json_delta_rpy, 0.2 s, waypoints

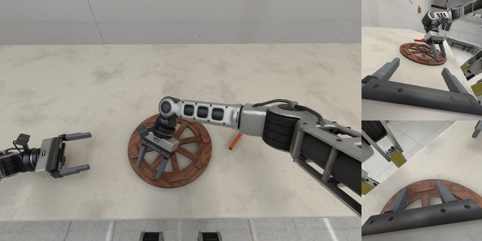R 305 102 39, -61 36 -71, 52 85 -1, 67. L 355 309 65, 27 -96 -11, -96 -27 0, 109. Base. Head 0 53. Camera 114 0 546, 60 0 -80, 0 -100 0

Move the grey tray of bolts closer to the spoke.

{"right": {"position": {"x": -0.5, "y": 0.4, "z": 10.1}, "rotation": {"roll": 0.1, "pitch": 0.1, "yaw": -0.4}}, "left": {"position": {"x": 0.5, "y": -0.9, "z": 0.6}}, "base": {"forward": -0.1, "left": 0.0, "turn_left": 0.0}, "head": {"pan": -1.0, "tilt": 0.0}}
